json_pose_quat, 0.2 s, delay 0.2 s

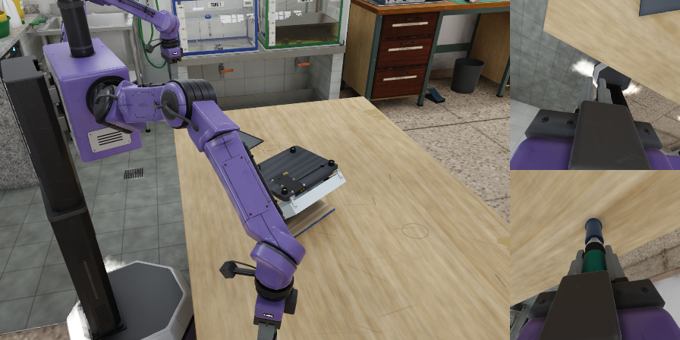R 164 -786 129, -7 5 -100, -65 -76 1, 35. L 400 300 263, 0 0 -100, 0 -100 0, 10. Base. Camera -98 -1206 827, 42 73 -55, 86 -51 -1
{"right": {"position": [0.164, -0.786, 0.129], "rotation": [0.013, -0.938, 0.344, 0.044], "gripper": 0.035}, "left": {"position": [0.400, 0.300, 0.263], "rotation": [0.001, 1.000, 0.000, 0.000], "gripper": 0.010}, "base": [0.000, 0.000, 0.000]}

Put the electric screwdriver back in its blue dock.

{"right": {"position": [0.162, -0.784, 0.127], "rotation": [0.019, -0.938, 0.343, 0.044], "gripper": 0.058}}
